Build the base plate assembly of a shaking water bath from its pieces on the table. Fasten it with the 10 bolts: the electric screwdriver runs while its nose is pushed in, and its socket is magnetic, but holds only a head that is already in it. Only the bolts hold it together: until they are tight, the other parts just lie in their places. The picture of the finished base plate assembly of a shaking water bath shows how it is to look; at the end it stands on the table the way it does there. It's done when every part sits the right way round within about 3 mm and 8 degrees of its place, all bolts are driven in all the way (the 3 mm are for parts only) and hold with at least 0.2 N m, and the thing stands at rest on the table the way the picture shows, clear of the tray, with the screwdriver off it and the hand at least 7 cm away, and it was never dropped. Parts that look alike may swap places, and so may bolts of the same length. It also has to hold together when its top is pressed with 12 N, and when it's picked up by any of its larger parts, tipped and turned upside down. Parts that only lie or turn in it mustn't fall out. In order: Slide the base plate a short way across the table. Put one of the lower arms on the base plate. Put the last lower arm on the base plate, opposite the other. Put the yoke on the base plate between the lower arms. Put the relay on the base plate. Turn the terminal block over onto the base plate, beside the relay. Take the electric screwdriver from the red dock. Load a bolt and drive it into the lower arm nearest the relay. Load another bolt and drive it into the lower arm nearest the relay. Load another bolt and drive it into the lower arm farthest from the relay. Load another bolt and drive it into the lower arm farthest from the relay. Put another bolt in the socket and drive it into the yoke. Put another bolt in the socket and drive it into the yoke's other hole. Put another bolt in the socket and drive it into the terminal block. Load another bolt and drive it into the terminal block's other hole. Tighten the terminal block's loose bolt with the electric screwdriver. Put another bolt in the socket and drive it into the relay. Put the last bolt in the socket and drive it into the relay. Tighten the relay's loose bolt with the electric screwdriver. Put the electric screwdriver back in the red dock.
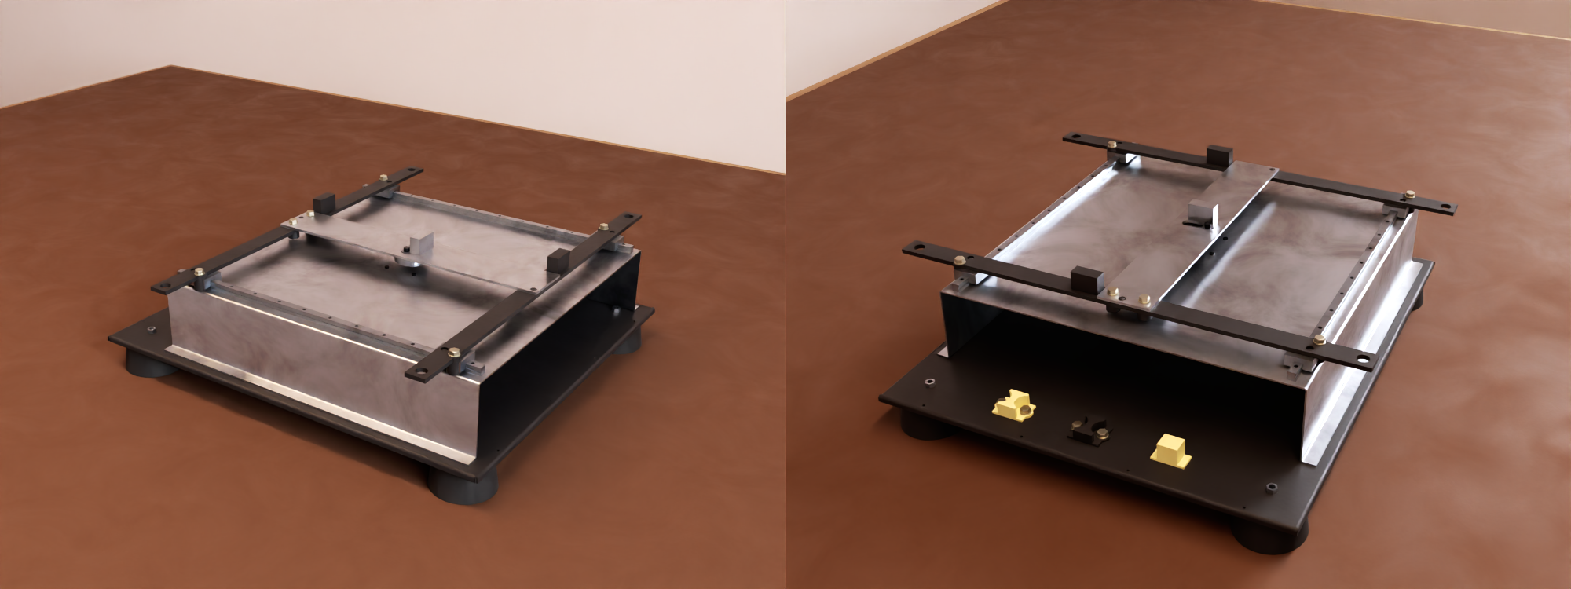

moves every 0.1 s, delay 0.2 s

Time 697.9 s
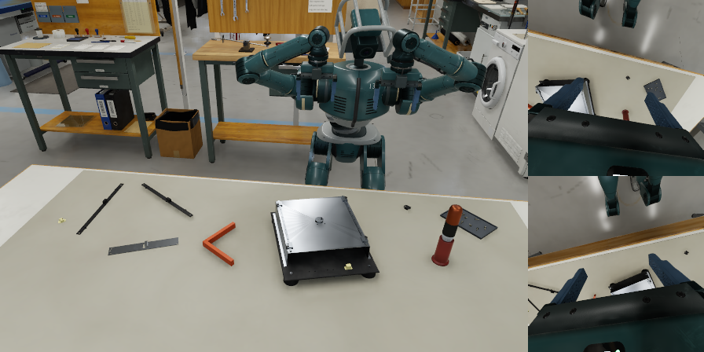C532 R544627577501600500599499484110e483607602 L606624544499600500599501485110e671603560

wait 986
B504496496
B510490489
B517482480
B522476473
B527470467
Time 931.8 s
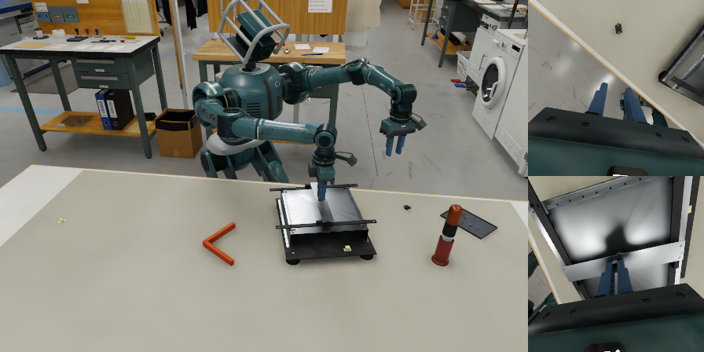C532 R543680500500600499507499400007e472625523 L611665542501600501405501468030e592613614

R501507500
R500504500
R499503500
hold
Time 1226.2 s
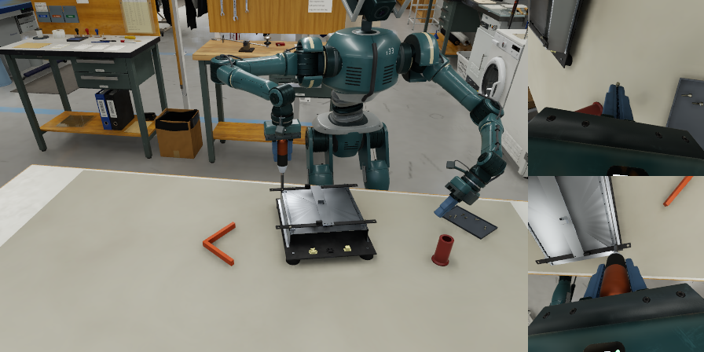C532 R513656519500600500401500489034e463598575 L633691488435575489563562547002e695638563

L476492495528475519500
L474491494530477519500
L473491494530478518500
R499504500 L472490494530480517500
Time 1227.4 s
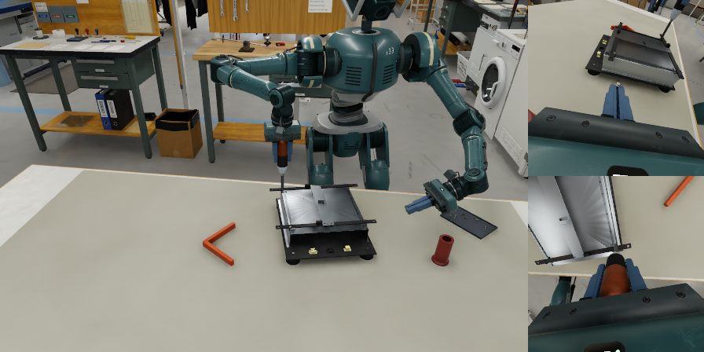C532 R513656519500600500401500489034e463598575 L607682483409541489488500599002e680645558

hold
hold
hold
hold
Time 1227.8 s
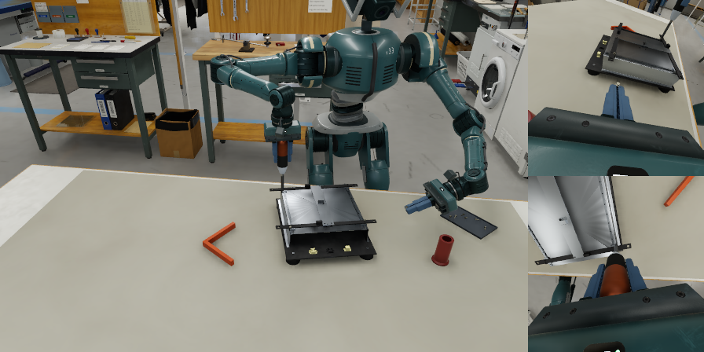C532 R513657519500600501401500489034e463598575 L607682483409541489488500599002e680645558

hold
hold
hold
R499504500
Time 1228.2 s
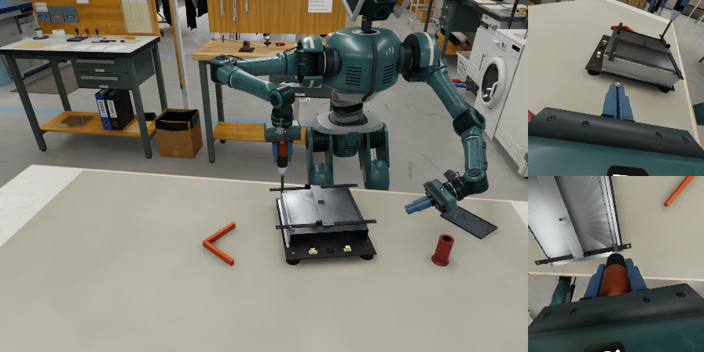C532 R513657519500600501401500489034e463598575 L607682483409541489488500599002e680645558

hold
R500504500
R500504501
hold
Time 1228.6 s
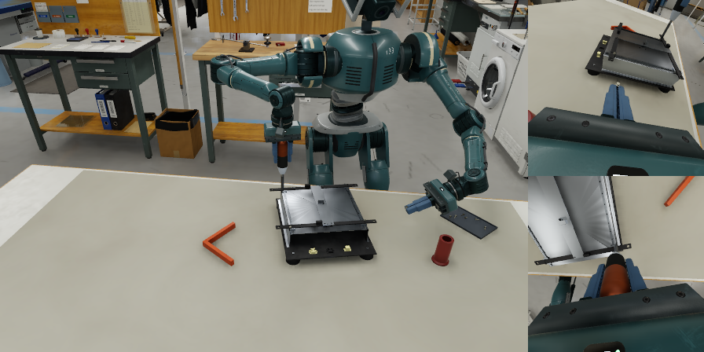C532 R513657519500600501401500489034e463598575 L607682483409541489488500599002e680645558

R499504501
hold
hold
hold
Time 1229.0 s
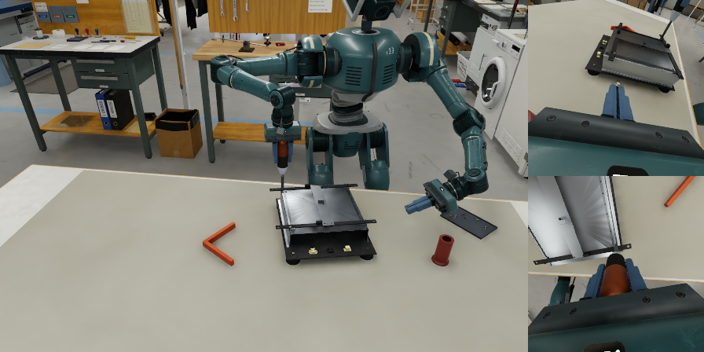C532 R513657519500600500401500489034e463598575 L607682483409541489488500599002e680645558

R500504500
hold
hold
R499504501
hold
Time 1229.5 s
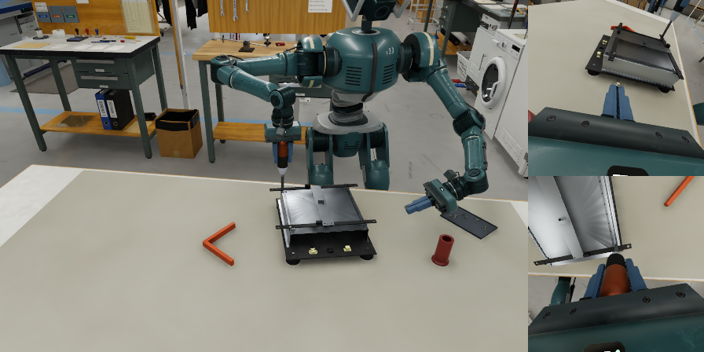C532 R513657519500600501401500489034e463598575 L607682483409541489488500599002e680645558

hold
hold
hold
hold
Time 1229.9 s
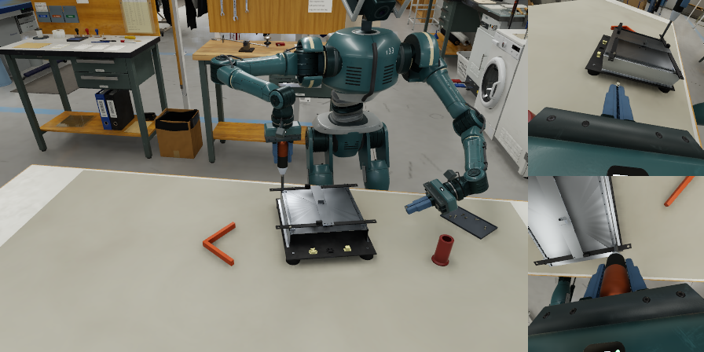C532 R513657519500600500401500489034e463598575 L607682483409541489488500599002e680645558

hold
R500501500
R500498501
R500494501
R502490500
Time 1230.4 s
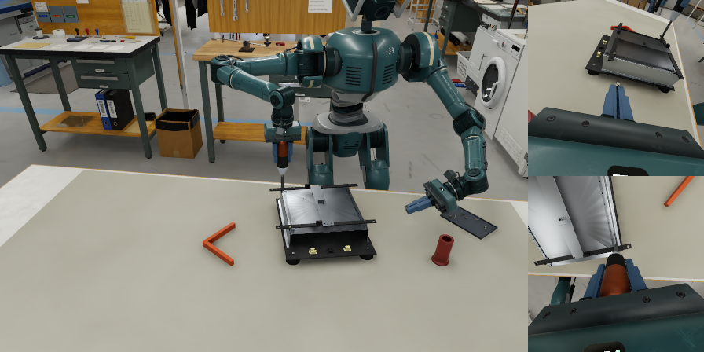C532 R513657519500600500401500489034e463598575 L607682483409541489488500599002e680645558

R507484497
R514481493e506490485
R525483489 Le502497498
R536486487e517487468
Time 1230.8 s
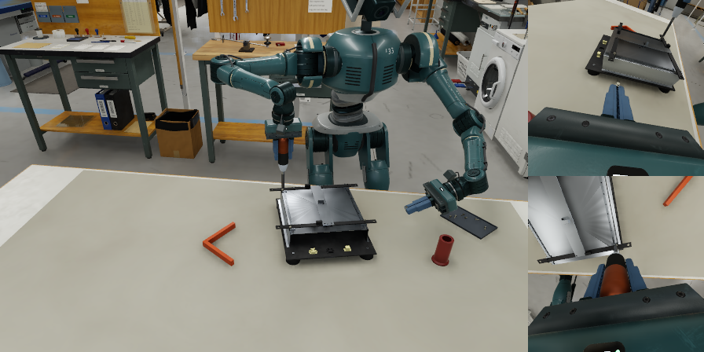C532 R514653518500600501401500489034e464597574 L607682483409541489488500599002e680645558

R547491485
R552492482
R554495481
R554495479
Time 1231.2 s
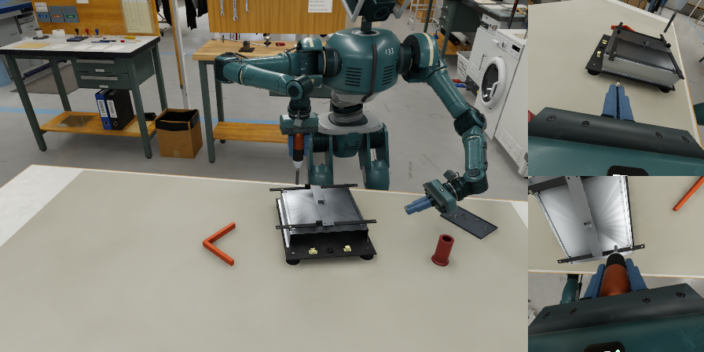C532 R531647512499600501401499489034e474591556 L607682483409541489488500599002e681645558

R553495479
R552495480499500500500e543490466
R553494481
R554494482
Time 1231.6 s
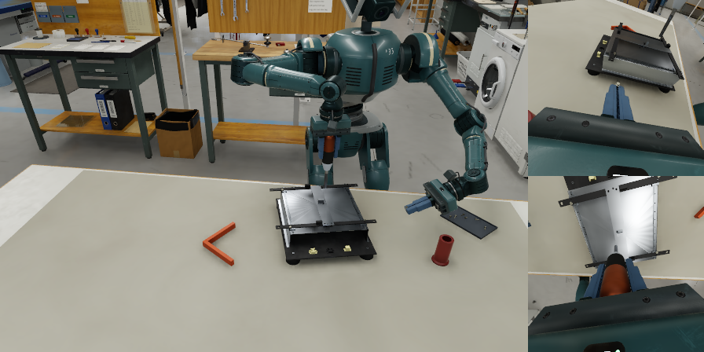C532 R553646504499600501401499489034e490588540 L607682483409541489488500599002e681644558

R554494482
R555494480
R555495480
R554496480
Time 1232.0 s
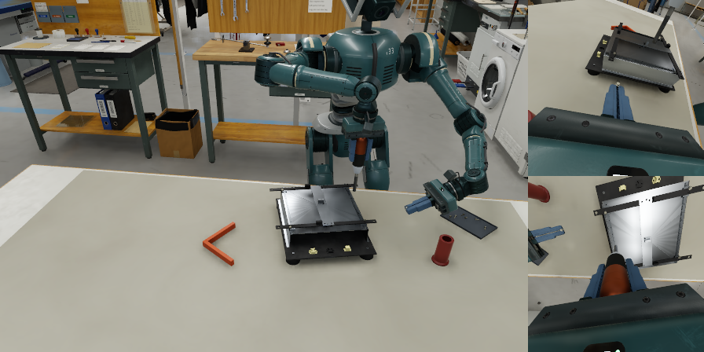C532 R575644496499600501401499489034e511586529 L607682483409541489488500599002e681644558

R550497480
R544499482
R535503487
R525506491
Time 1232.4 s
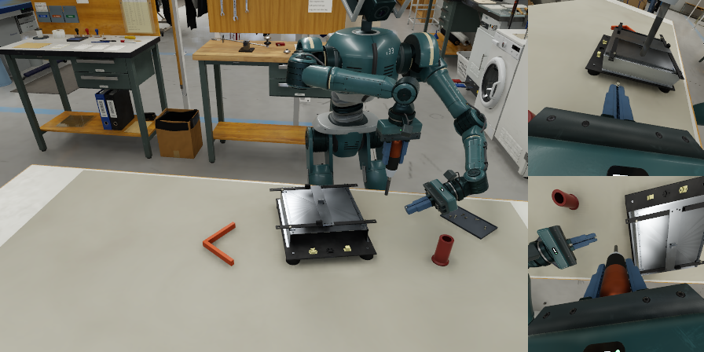C532 R597643487499600501401499489034e534587525 L607682483409541489488500599002e681644558

R514506495
R506504497 L499500500
R501502499
hold
